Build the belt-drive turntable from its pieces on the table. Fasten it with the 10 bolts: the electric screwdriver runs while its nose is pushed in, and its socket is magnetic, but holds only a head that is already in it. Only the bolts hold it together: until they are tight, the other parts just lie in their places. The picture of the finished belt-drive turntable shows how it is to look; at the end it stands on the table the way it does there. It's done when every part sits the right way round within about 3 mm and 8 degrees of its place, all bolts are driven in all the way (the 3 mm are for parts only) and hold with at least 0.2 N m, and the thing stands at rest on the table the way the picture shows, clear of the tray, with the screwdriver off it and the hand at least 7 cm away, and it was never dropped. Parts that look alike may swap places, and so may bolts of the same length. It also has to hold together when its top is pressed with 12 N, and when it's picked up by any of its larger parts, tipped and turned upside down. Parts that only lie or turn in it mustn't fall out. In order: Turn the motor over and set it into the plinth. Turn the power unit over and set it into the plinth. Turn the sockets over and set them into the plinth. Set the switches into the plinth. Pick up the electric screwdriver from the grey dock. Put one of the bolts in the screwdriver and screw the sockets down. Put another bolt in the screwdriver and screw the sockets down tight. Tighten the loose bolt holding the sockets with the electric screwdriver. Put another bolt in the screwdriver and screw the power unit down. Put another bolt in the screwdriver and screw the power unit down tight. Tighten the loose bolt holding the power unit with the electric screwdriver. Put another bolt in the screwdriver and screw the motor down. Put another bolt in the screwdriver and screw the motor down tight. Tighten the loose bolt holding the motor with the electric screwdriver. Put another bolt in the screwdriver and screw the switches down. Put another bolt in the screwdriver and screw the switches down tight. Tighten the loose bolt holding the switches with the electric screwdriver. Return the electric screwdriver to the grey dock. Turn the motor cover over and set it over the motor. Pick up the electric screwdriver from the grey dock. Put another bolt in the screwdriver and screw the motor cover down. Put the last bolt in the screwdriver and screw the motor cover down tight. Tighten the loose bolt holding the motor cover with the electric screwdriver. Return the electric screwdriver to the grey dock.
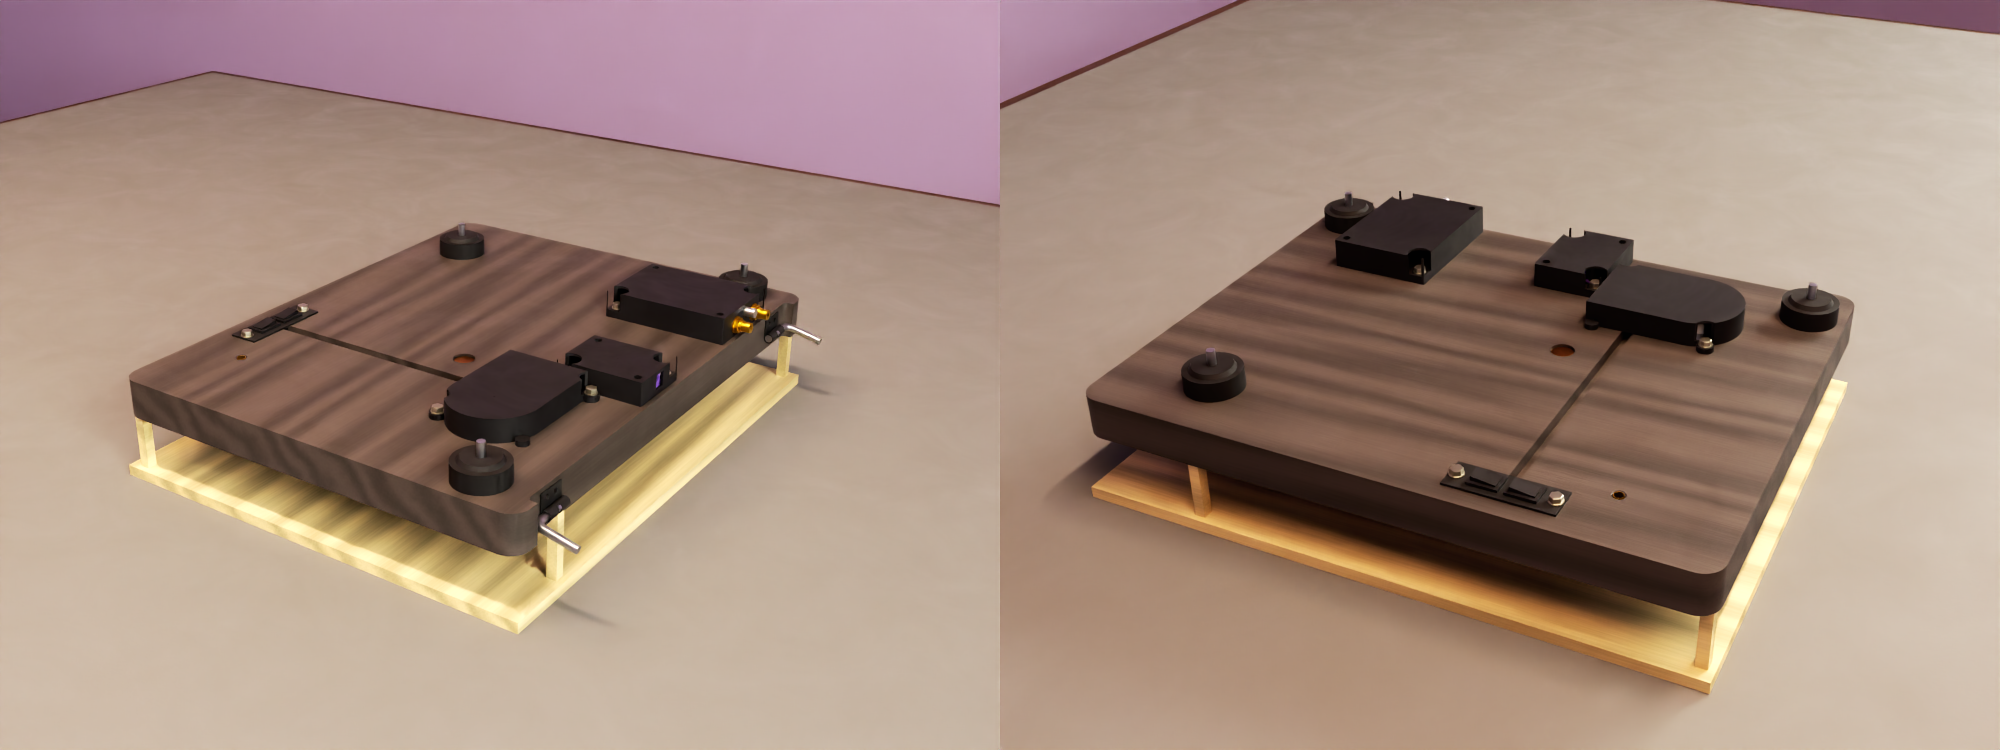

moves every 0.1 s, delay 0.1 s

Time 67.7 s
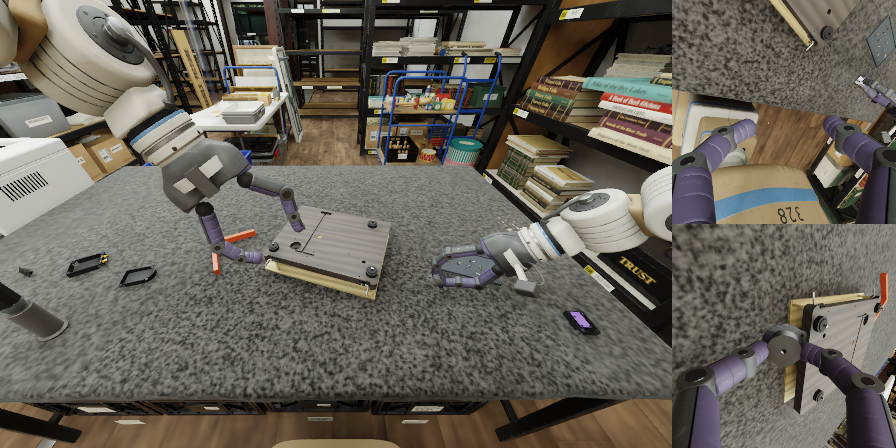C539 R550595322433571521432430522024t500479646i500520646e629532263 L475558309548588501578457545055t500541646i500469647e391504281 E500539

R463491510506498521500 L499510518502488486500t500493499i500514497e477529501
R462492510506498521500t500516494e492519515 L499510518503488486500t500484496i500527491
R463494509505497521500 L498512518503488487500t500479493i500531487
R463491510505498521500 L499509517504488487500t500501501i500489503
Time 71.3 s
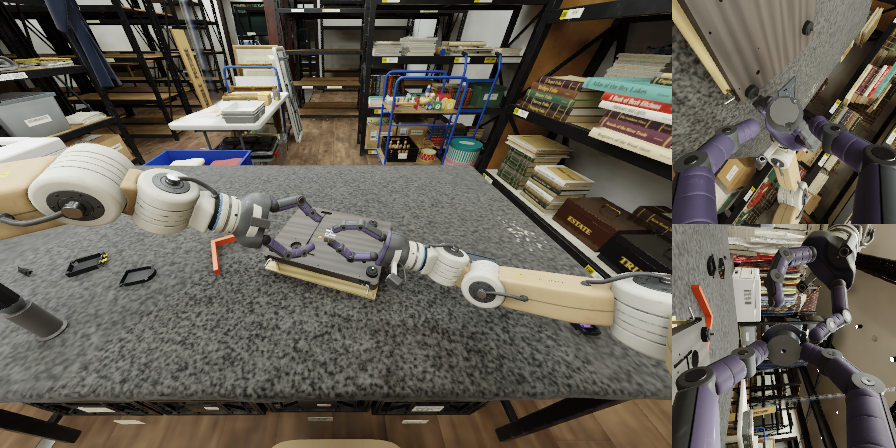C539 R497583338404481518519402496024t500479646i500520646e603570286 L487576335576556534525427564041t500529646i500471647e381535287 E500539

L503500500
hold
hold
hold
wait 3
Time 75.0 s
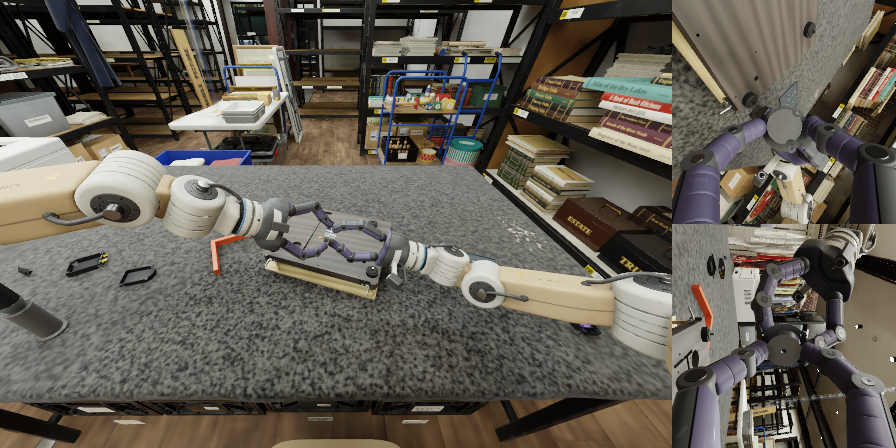C539 R497583338404481518519402496024t500479646i500520646e603570286 L493580337574557536527427562029t500524646i500478647e387536291 E500539

Li500506500
Lt500496499i500504498
Lt500492498i500509496
Lt500490497i500512495
Lt500492498
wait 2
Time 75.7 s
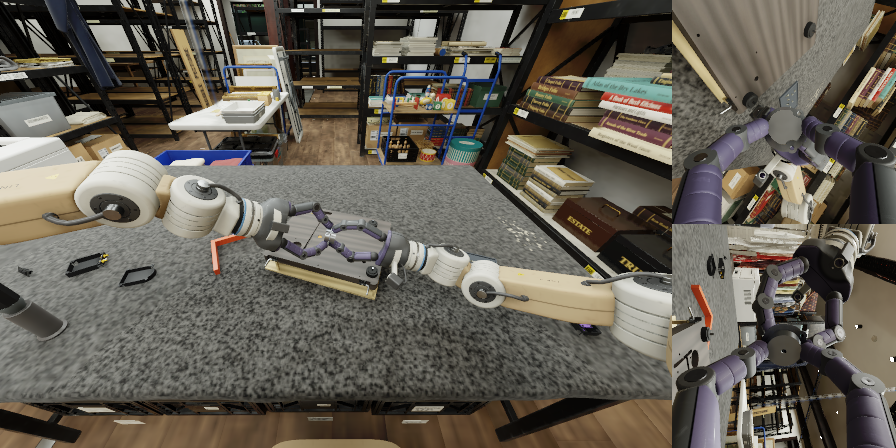C539 R497583338404480518519402496024t500479646i500520646e603570286 L493580337574557536527427562026t500522646i500480647e387536291 E500539

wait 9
Ri500476490
hold
hold
Li500512496
hold
Lt500491497i500516494
Lt500485495i500524490
Lt500484494i500525489
Li500526489
hold
Li500525489
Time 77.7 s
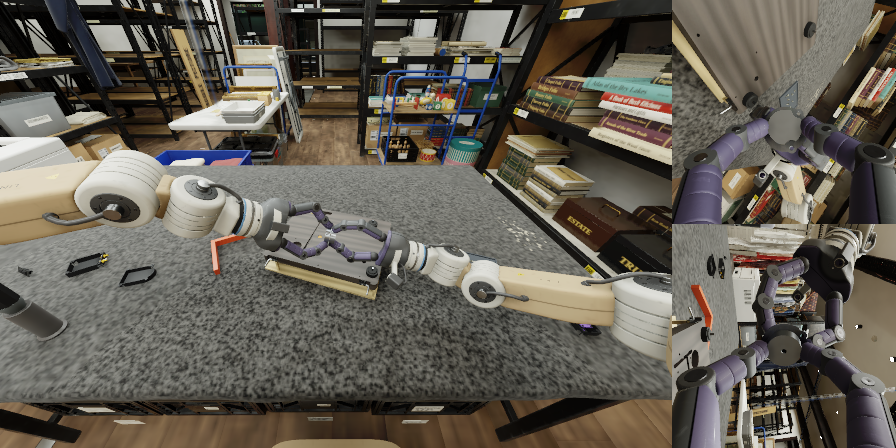C539 R497583338404480518519402496024t500480646i500520646e603570286 L493580337574557536527427562025t500521645i500480647e387536291 E500539

hold
Li500526489
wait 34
Rt500509497i500486496
Rt500501500i500499500
Rt500498500i500502500
Rt500496500i500504500 Lt500486495
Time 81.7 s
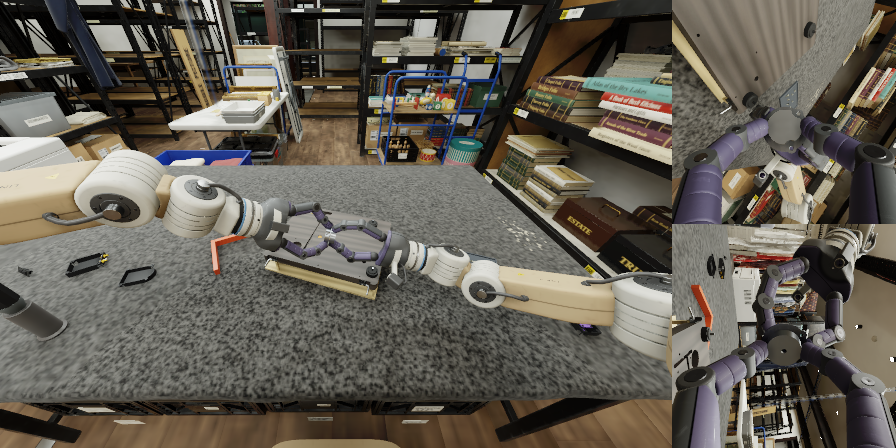C539 R497583338404481518519402496025t500479646i500520646e603570286 L493580337574557536527427562025t500521645i500480647e387536291 E500539

Rt500491500i500509500
Rt500491499i500510500
Rt500495500i500507500 Li500527488
Rt500499500i500502500
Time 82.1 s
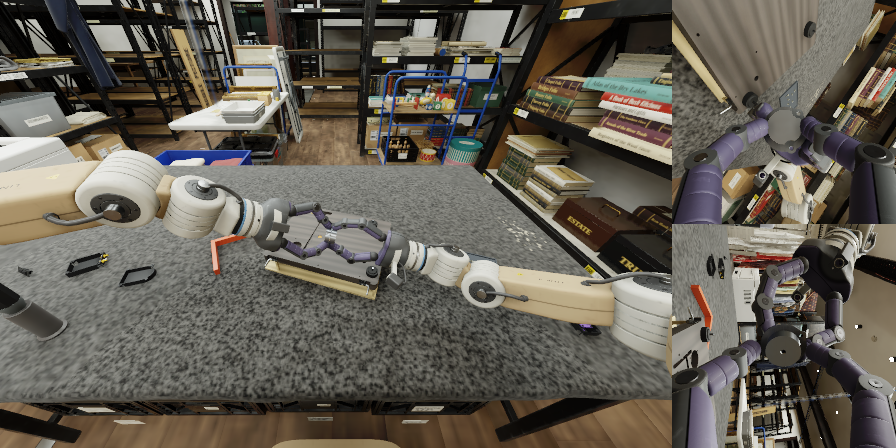C539 R497583338404480518519402496038t500472646i500526647e603570286 L493580337574557536527427562025t500521645i500480647e388536291 E500539

hold
Li500526488
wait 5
R503499498
R507500497
R513501496
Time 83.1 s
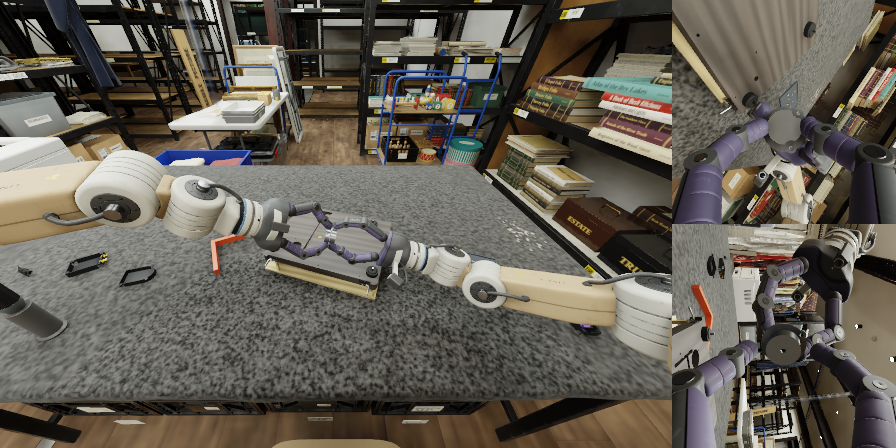C539 R498583337404481518519402496045t500469646i500530646e603570285 L493580337574557536527427562025t500521645i500480647e388536291 E500539

R518502496
R525503495
R530503493
R525503494
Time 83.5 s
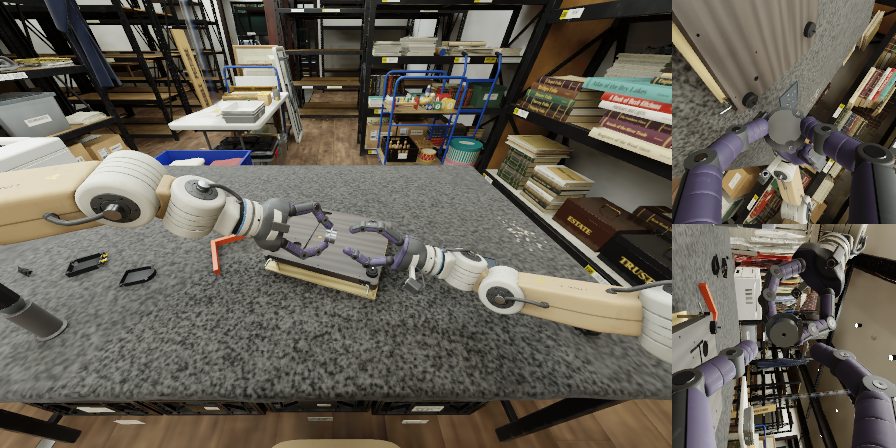C539 R507585336404481519519402496045t500469646i500530646e608569282 L493580337574557536527427562025t500521645i500480647e387536291 E500539

R519502496
R509500498
hold
hold
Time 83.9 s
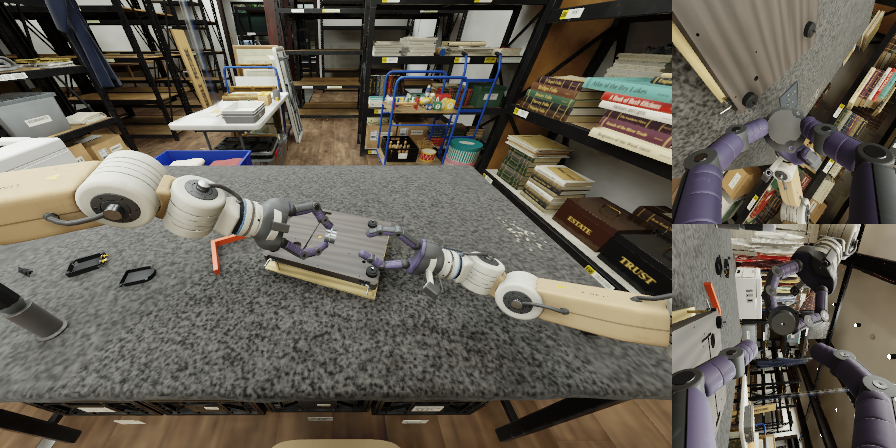C539 R514586334404480518519402496045t500469646i500530646e613569278 L493580337574557536527427562025t500521645i500480647e387536291 E500539

Li500527488
hold
hold
Li500526488
hold
hold
Li500527488
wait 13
R501499498
R506498498498499501500
R514497498496499502500
R524497497493499503500e509498492
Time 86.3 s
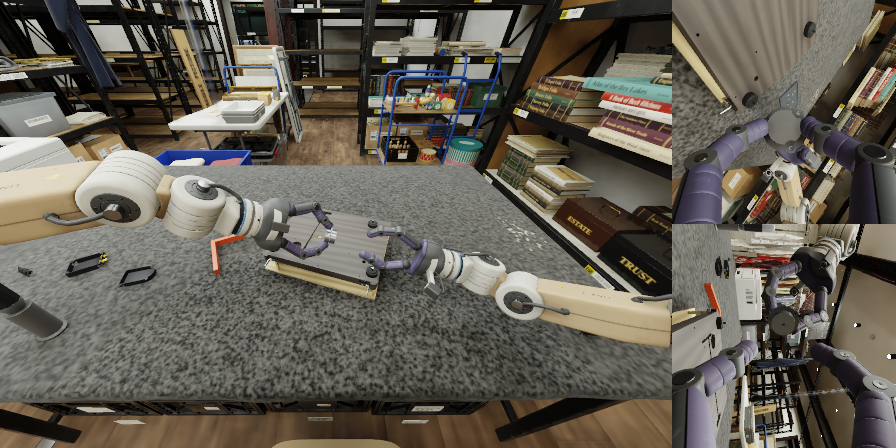C539 R515586334404480518520402497045t500469646i500530646e614569277 L493580337574557536527427562025t500521645i500480647e387536291 E500539

R532496496491498504500
R540495495489497504500
R544495495488497505500
R545495495487497505500
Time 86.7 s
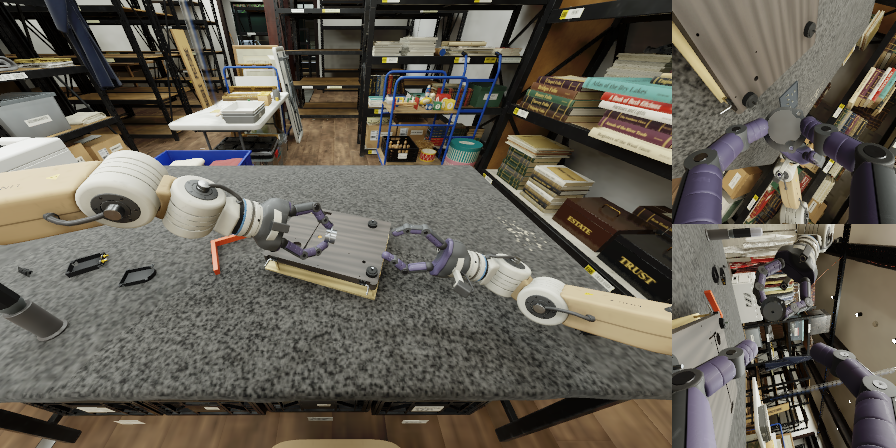C539 R528584333404478518525404511044t500469646i500530646e620568271 L493580337574557536527427562025t500521645i500480647e387536291 E500539

R546496494487497505500
R547495495487497506500
R547495495487497506500
R545495495487497506500
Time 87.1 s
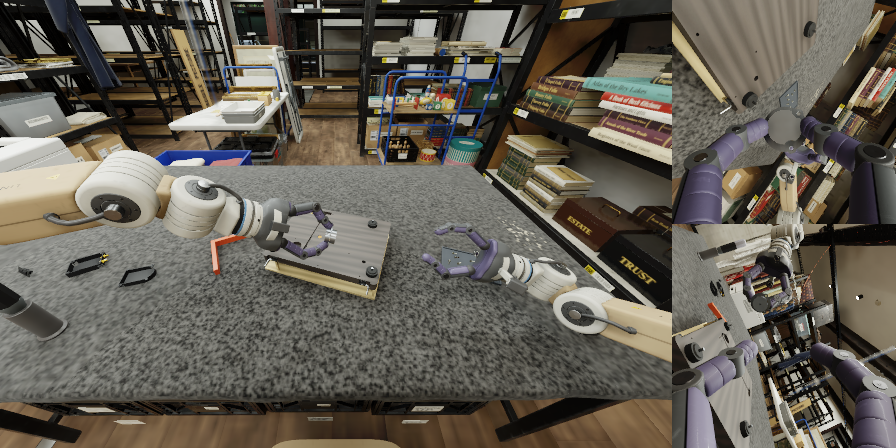C539 R546583331405475519530409529044t500469646i500530646e625569262 L493580337574557536527427562025t500521645i500480647e387536292 E500539

R546495495487497506500
R544495495487497506500
R541496494486497505500
R526496494483499504500
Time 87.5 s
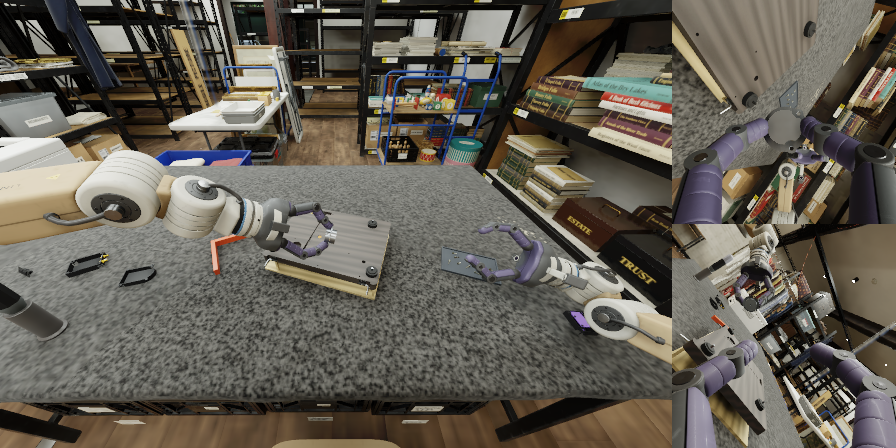C539 R570581328407471521536421550044t500469646i500530646e627573255 L493580338574557536527427562025t500521645i500480647e387536292 E500539

R508494494479502503500
R485492494474504500500
R465493495470506498500
R456495494467508497500
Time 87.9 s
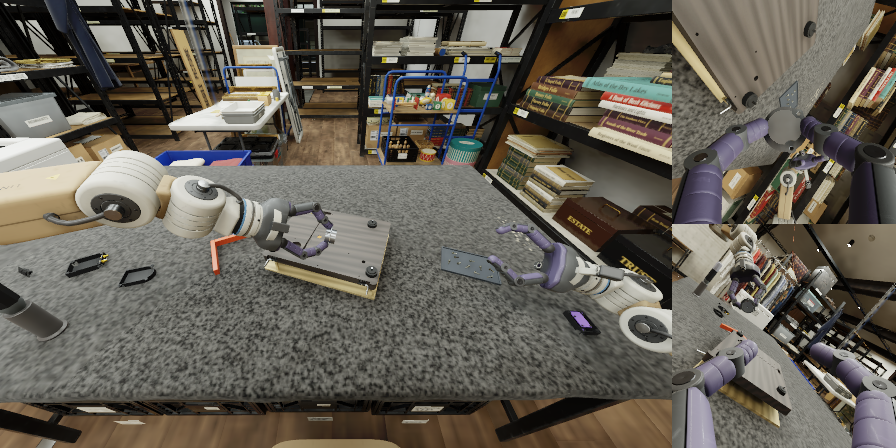C539 R573579326408476532540443571044t500469646i500530646e632568247 L492580338574557536527427562025t500521645i500480647e387536292 E500539

R454495493467509497500
R457495494470508497500
R461495495473506498500e502487502
R472496495480504499500
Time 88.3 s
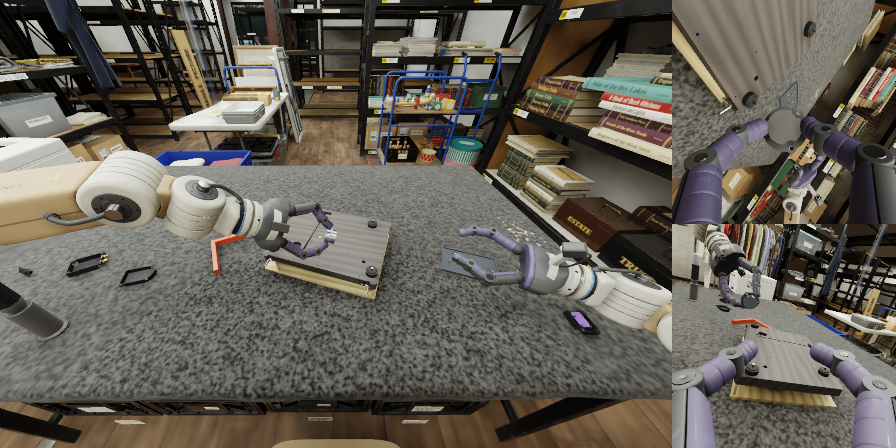C539 R554577325413498549549481585044t500469646i500530646e637556241 L493580338574557536527427562025t500521645i500480647e387536292 E500539

R481496496486503499500
R489497498493502499500
hold
L499498499
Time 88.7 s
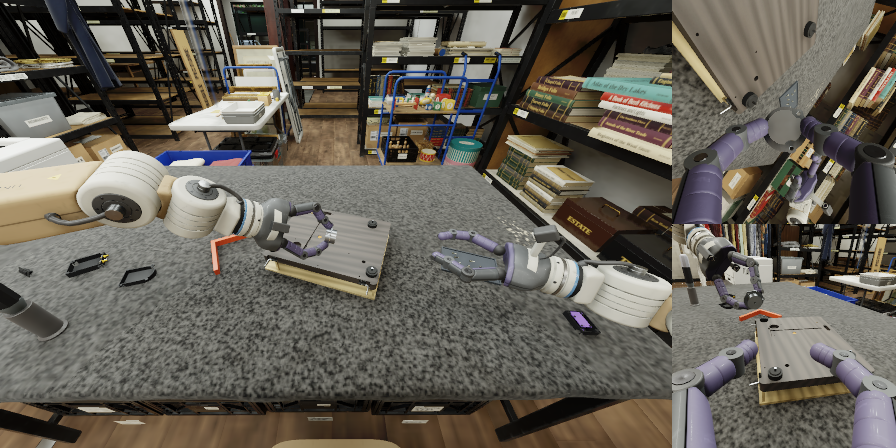C539 R546577325416510553553500585044t500469646i500530646e637554242 L493580338574557536527427562025t500521645i500480647e387536292 E500539

hold
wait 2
B500502494
B501506480
B502510464
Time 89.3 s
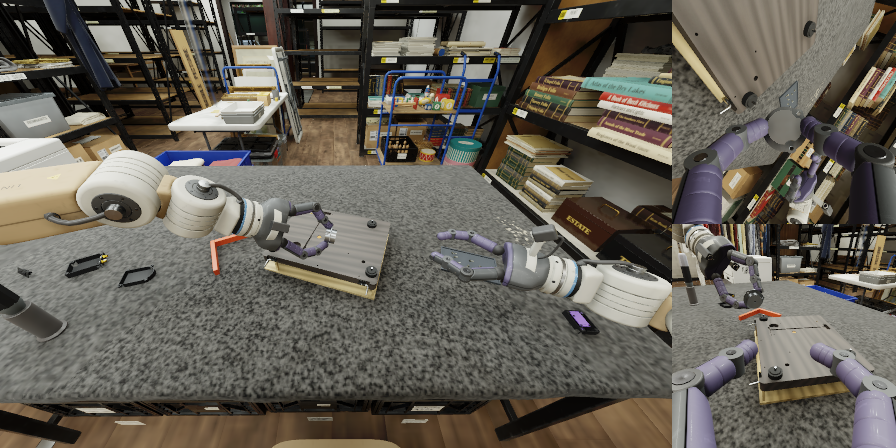C539 R546577325416510553553500585044t500469646i500530646e637554242 L492580338574557536527427562025t500521645i500480647e387536292 E500539

B502514450
B503517442
R499498498 B503517443
B502515449
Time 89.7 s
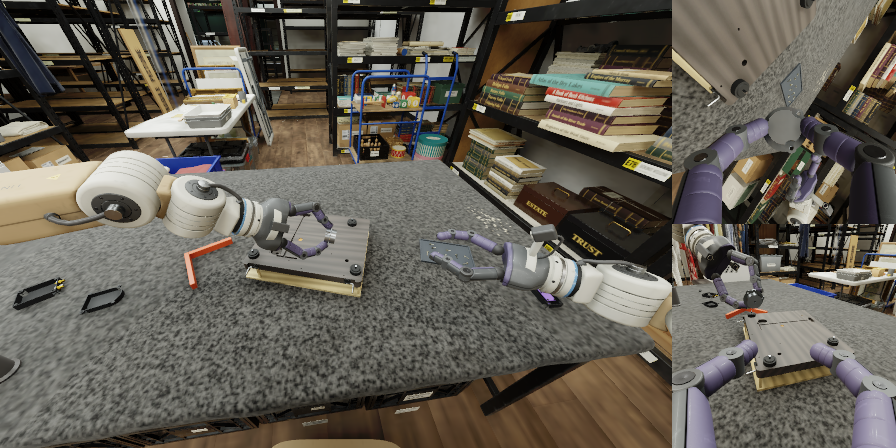C539 R546576325416510553553499585044t500469646i500530646e637554242 L492580338574557536527427562025t500521645i500480647e387536292 E500539

B501510463
B501505480
hold
hold
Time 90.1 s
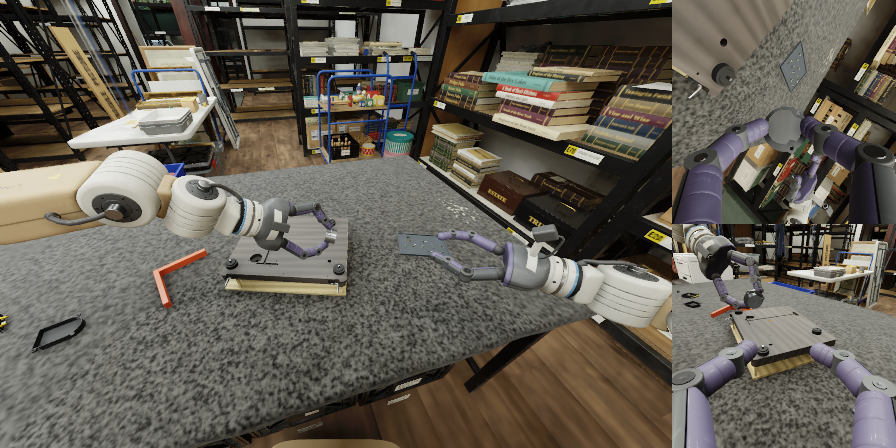C539 R546576324416510553553499585044t500469646i500530646e637554242 L493580338574557536527427562025t500521645i500480647e388536292 E500539

Li500527487
hold
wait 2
Lt500486496
hold
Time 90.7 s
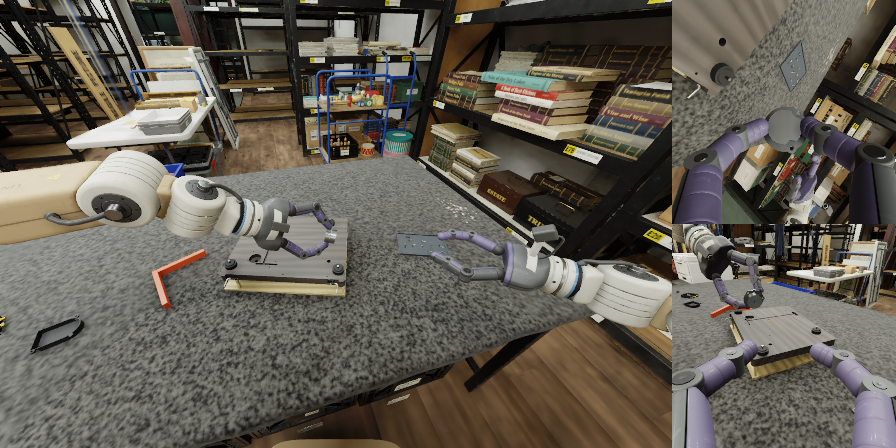C539 R546576324416510553553500585044t500469646i500530646e637554242 L493580338574557536527427562025t500521645i500480647e387536292 E500539

hold
Lt500486495
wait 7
L498499499498498499500
L496499500495496498500
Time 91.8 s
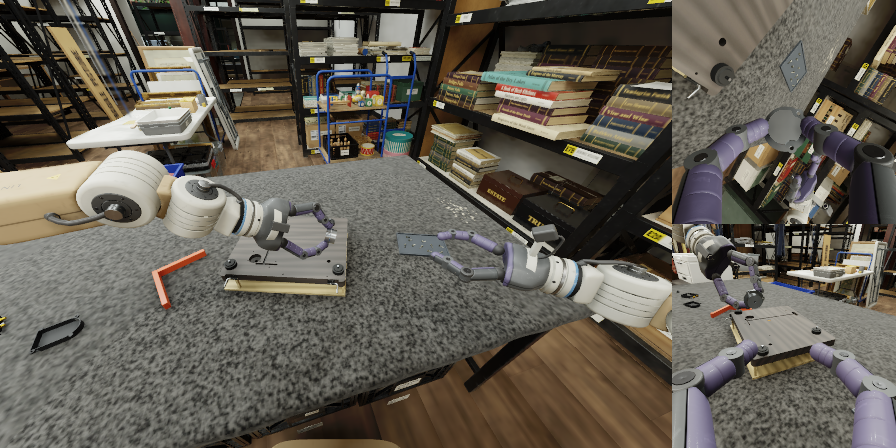C539 R546576324416510553553500585044t500469646i500530646e637554242 L493580338574557536526427563025t500521646i500480647e387536292 E500539

L494500502491493497500
L492501503486490496500
L490501503482487494500
L488502503480485493500
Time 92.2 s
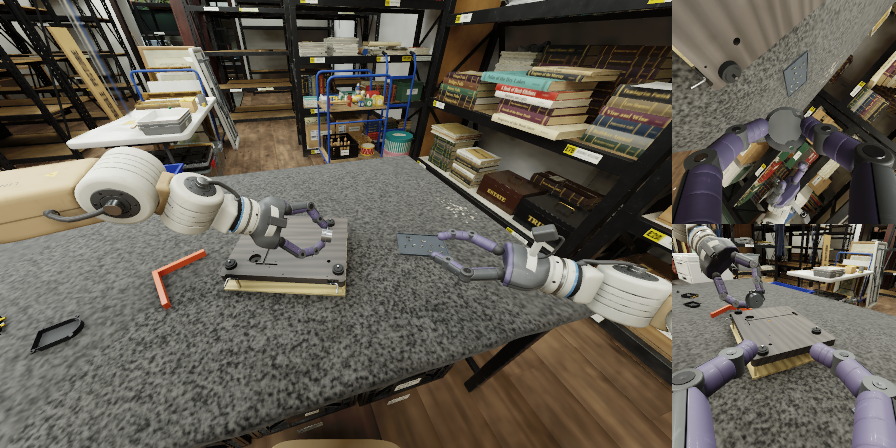C539 R546576324416510553553500585044t500469646i500530646e637554242 L490581339572560535514438577025t500521646i500480647e387537292 E500539

L487502504479483493500
L488501503479483494500
L488502503479483493500
L488502504479483493500
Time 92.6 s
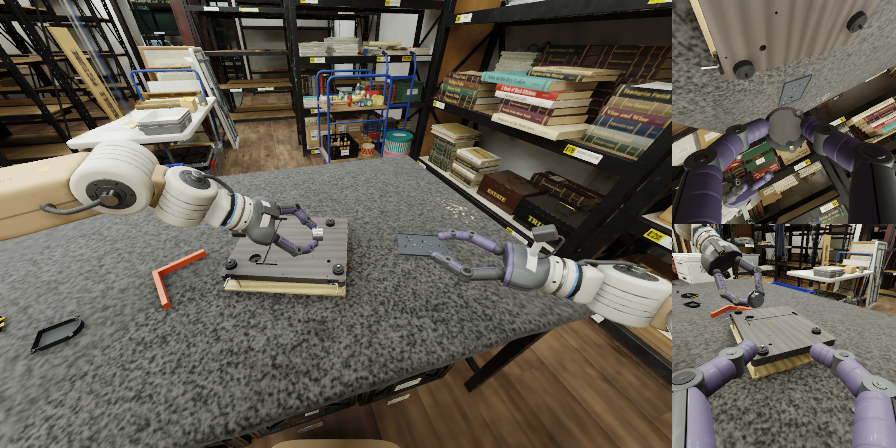C539 R546576324416510553553500585044t500469646i500530646e637554242 L485582342570564533487466593025t500521646i500480647e386537291 E500539

L487502504479482493500
L488501503480482494500
L488501503480482494500
L488501502480483493500e500499500
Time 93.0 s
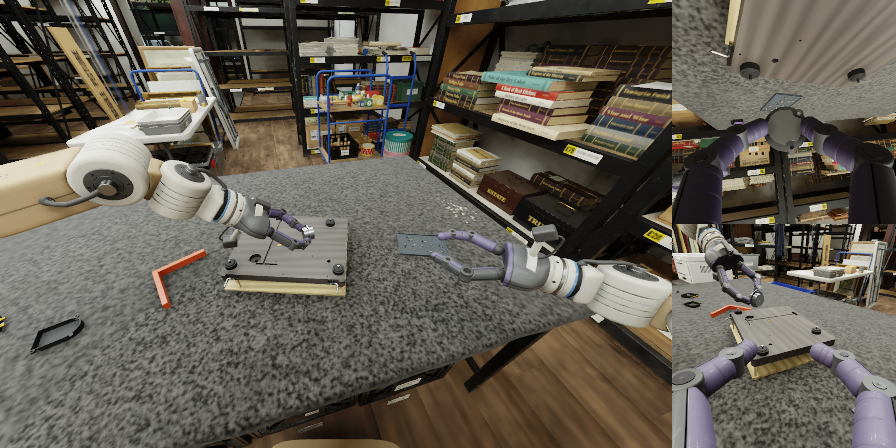C539 R546576324416510553553500585044t500469646i500530646e637554242 L479584344567567531459499591025t500521646i500480647e385538291 E500539

Re499501502 L488502503480482493500
L488503502481482494500e500500500
L488503503480481494500
L488499503481481494500
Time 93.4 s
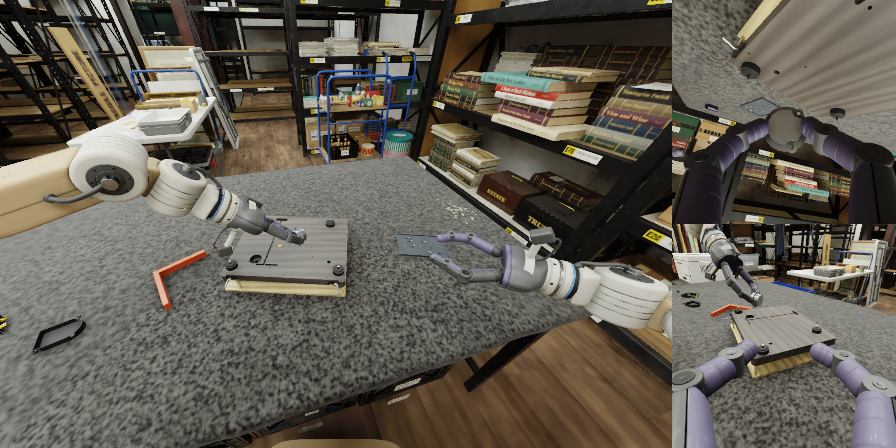C539 R546578325416510553553500585044t500469646i500530646e637555242 L474587346566570528438530572025t500521646i500480647e385540290 E500539

L487502502480481494500
L488502502481481494500
L488503502481480494500
L488502502481481494500
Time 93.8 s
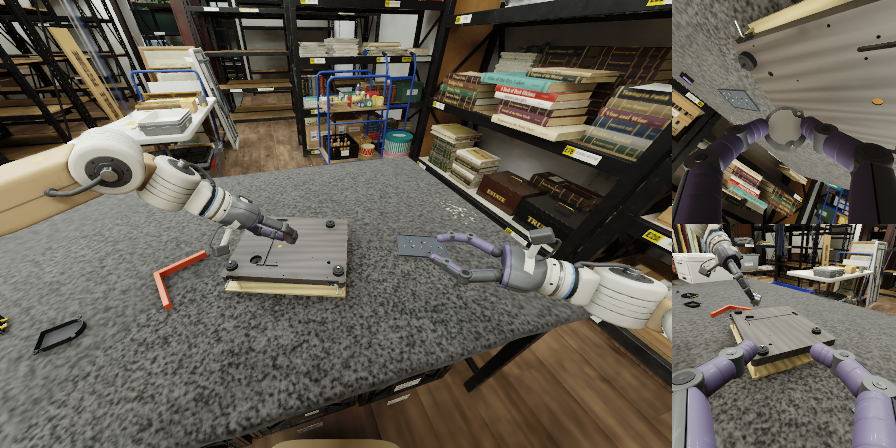C539 R546578325416510553553500585044t500469646i500530646e637554242 L469589348564572526425553539025t500521646i500480647e384541290 E500539

L488501502481481494500
L488502501481480494500
L488502501481480495500
L488502501482481495500
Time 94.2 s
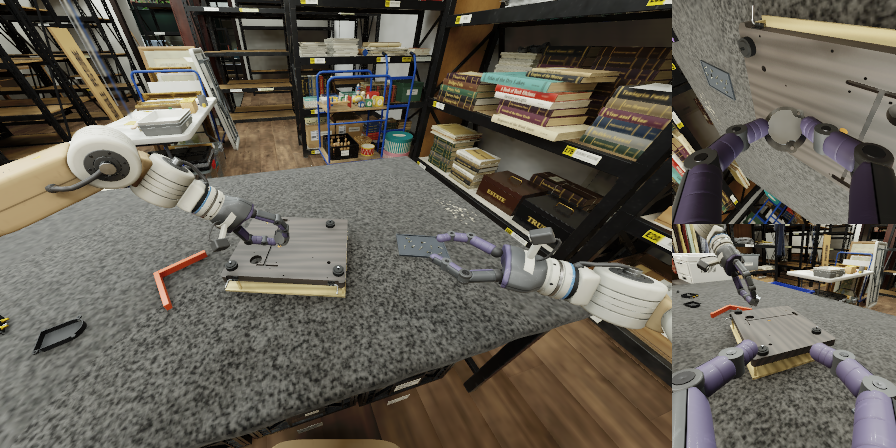C539 R546578325416510553553500585044t500469646i500530646e637554242 L463591349563574523424565497025t500522646i500480647e384542290 E500539

L489502501482480494500
L488502501482480495500
L488501501481480495500
L489502500481480495500
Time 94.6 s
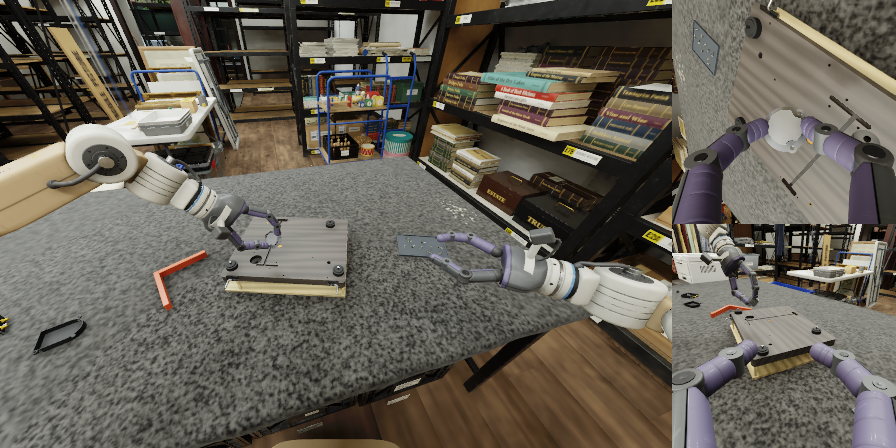C539 R546578325416510553553500585044t500469646i500530646e637554242 L458593350562576521437564457025t500522646i500480647e384543290 E500539

L490502500482480495500
L489502501482480495500
L488502500482480495500
L489502500482480495500e501499501
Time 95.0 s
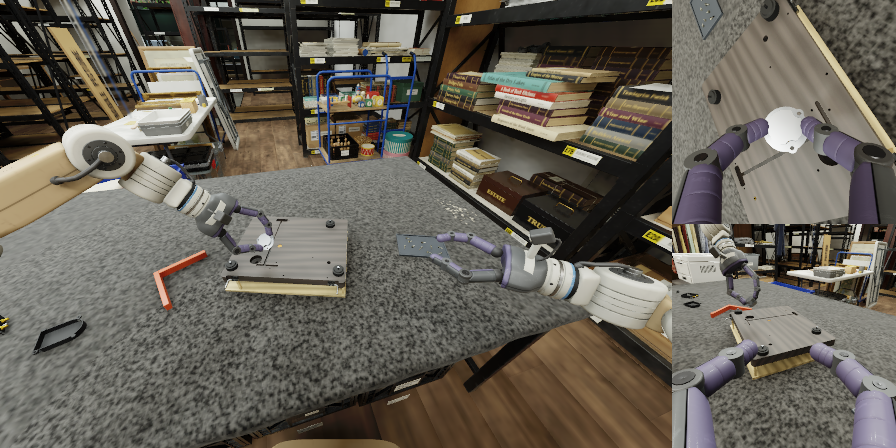C539 R546578325416510553553500585044t500469646i500530646e637554242 L453594350562576518457553427025t500522646i500480647e385545291 E500539

L489502500481479495500i500527488e500495500
L489501500482479495500
L489501500482480495500e501497501
L489502500482480495500
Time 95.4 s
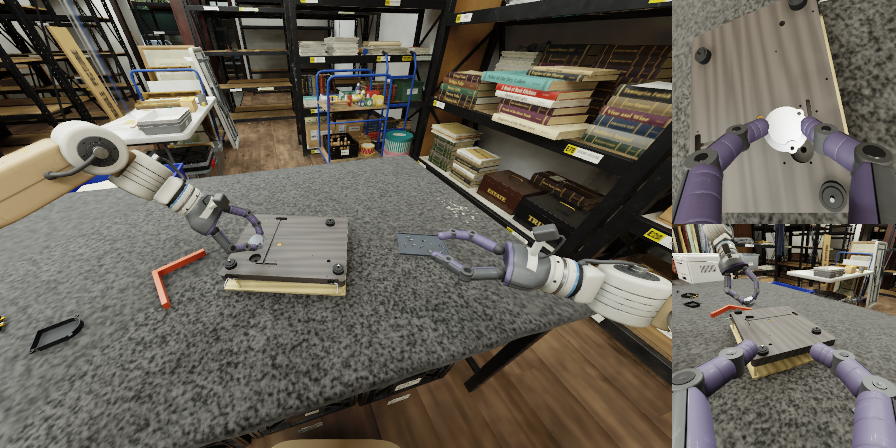C539 R546576324416510553553499585044t500469646i500530646e637554242 L448595350562577516491527404025t500522646i500480647e384542290 E500539

L490504500483481496500
L491507499485484497500
L494511499490489498500
L496515499495494499500
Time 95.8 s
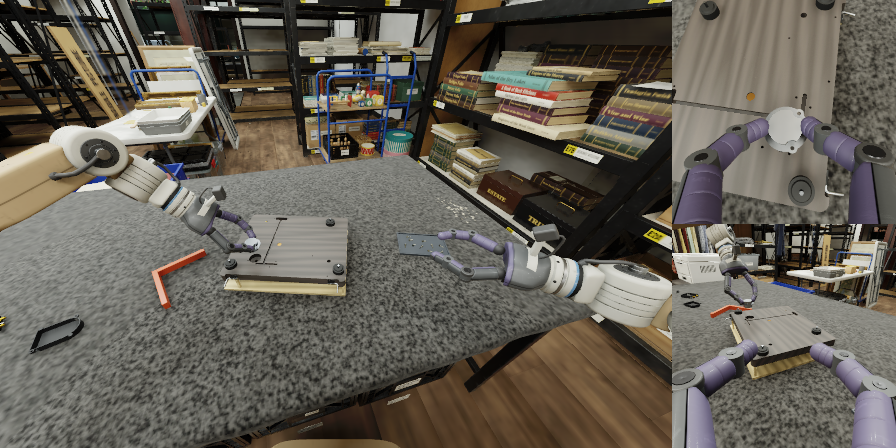C539 R546576324416510553553499585044t500469646i500530646e637554242 L445597350563577514515505401025t500522646i500480647e384543290 E500539

L498514499
L499511498
L500506498
hold
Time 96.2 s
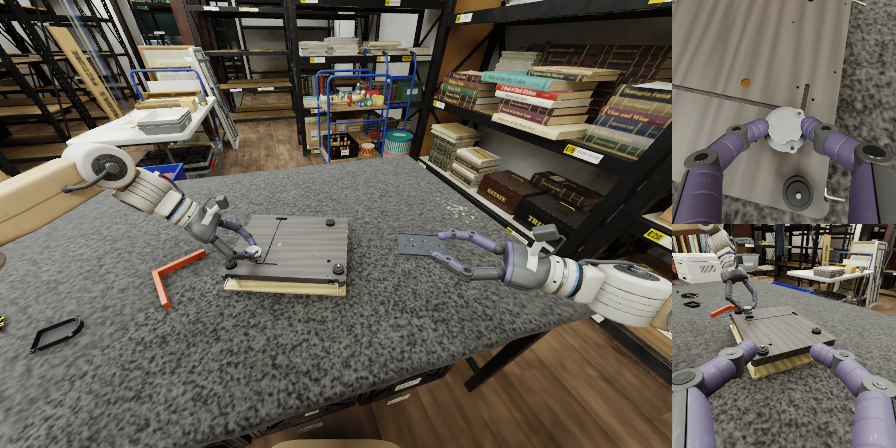C539 R546576324416510553553500585044t500469646i500530646e637554242 L444604350562577513521500402025t500522646i500480647e384546290 E500539

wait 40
Li500526488
hold
hold
hold
hold
hold
hold
hold
hold
hold
hold
Lt500485494
hold
hold
L500499499500500498500
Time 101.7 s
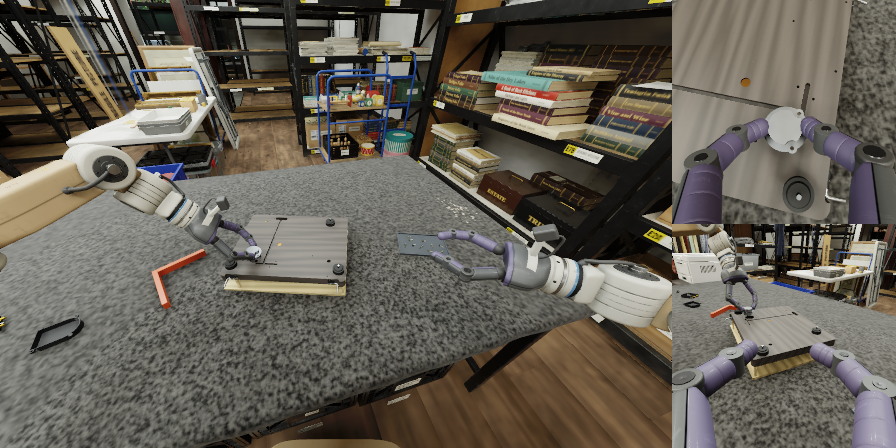C539 R546576324416510553553500585044t500469646i500530646e637554242 L444604350562577513521500402025t500521646i500480647e384547290 E500539

L498502500502500494500e496504497
L496505500503500490500
L496505500503501489500
L497505501502500490500
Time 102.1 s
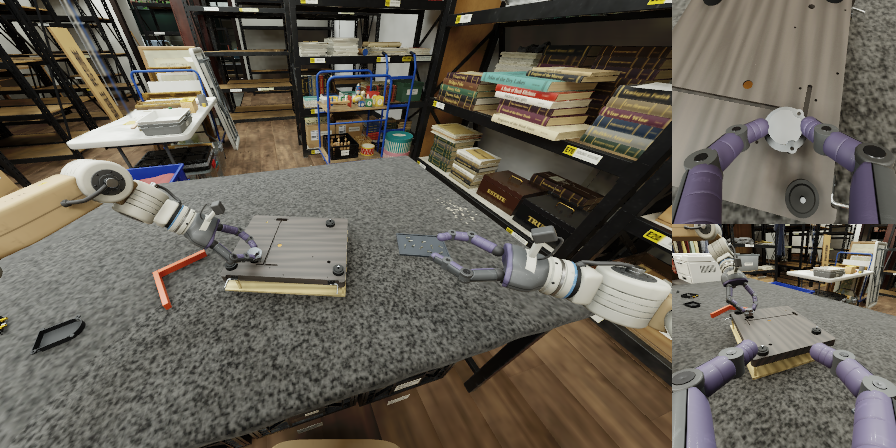C539 R546577324416510553553500585044t500469646i500530646e637554242 L443607351570570515520500402025t500521646i500480647e382550288 E500539

L499502500501500494500
hold
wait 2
L499499499
hold
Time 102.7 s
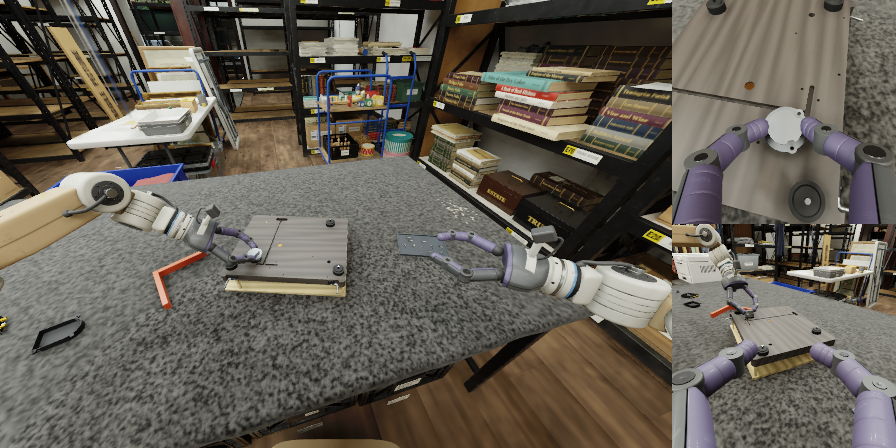C539 R546577324416510553553499585044t500469646i500530646e637554242 L443607351575564516520500402025t500521645i500480647e381553287 E500539

hold
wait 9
L500499498
L501500498
L500501499
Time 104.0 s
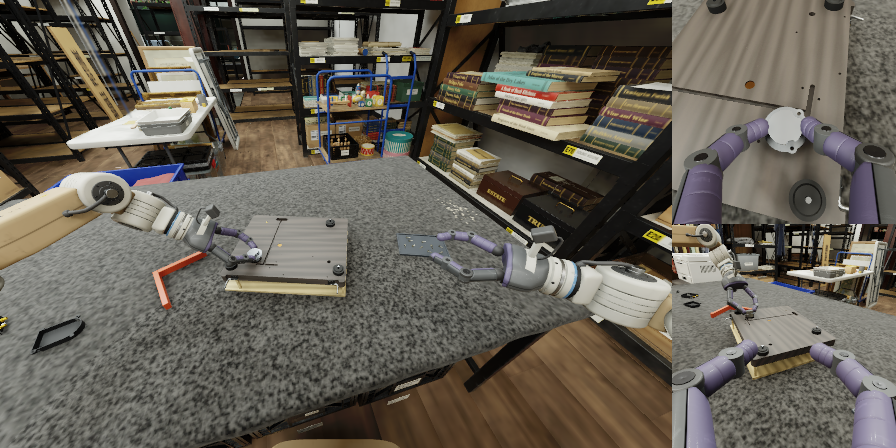C539 R546577324416510553553500585044t500469646i500530646e637554242 L443608352575564516520500402025t500521646i500480647e381553287 E500539

L499501499
L499500499
L499500498
L499500498500500501500
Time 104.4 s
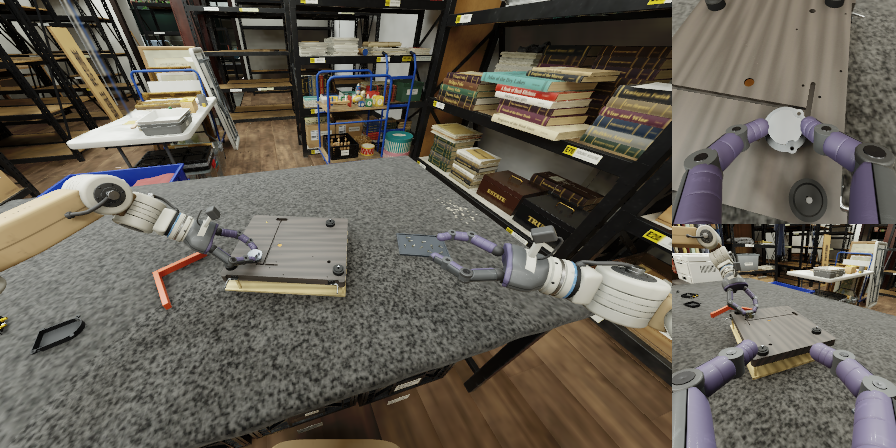C539 R546577324416510553553500585044t500469646i500530646e637554242 L443609352575564515520500402025t500521646i500480647e382554287 E500539

L499500498500500503500
L501500499499500505500
L502500499498500507500
L502500499498500508500
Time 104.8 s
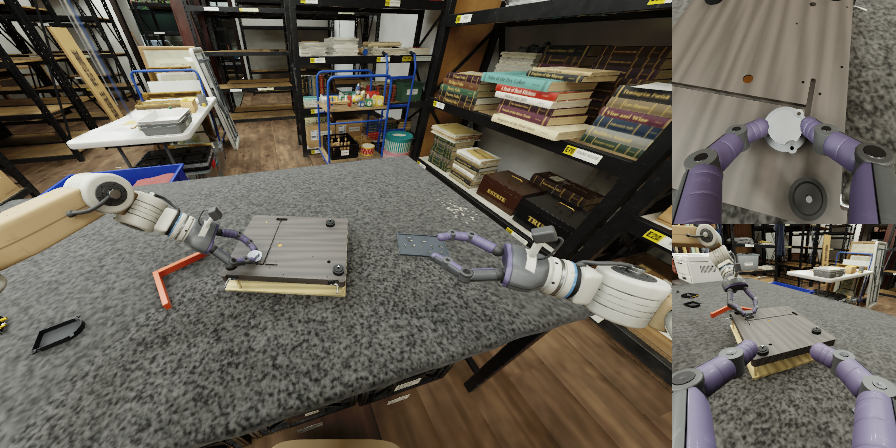C539 R546577324416510553553499585044t500469646i500530646e637554242 L443610352572568515520501402025t500521645i500480647e382553288 E500539

L503499499499500508500
L502499499499500507500
L501499498499500506500
L501499498
